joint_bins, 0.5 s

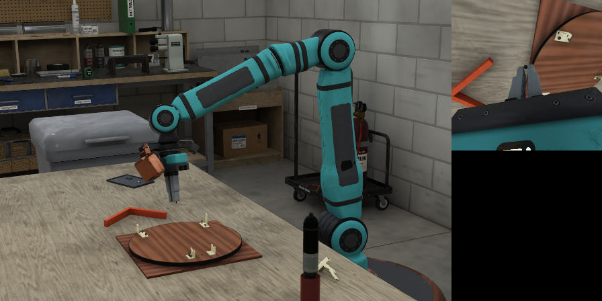R joints 6 0 114 17 70 -34, 623 -3 81, 0 28 -96, -35 90 26, 6. Camera 1220 1724 644, -39 -89 -23, -91 41 -2

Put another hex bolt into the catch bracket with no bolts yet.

82 142 111 107 147 211 7
